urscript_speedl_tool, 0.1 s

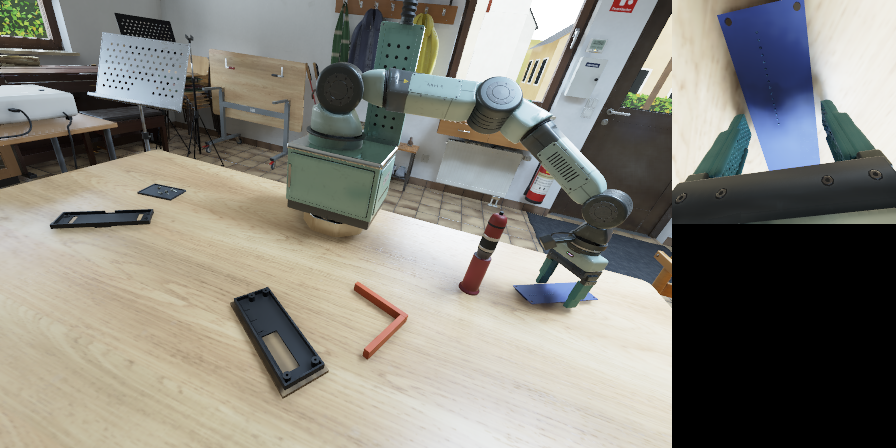R 594 437 571, 0 100 0, -20 0 98, 76. Camera 458, 6 49 87, 99 -12 0

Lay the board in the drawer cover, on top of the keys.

speedl(in_tool([-0.007, -0.005, 0.004, 0.00, 0.00, 0.00]), a=5)
rq_move(99)
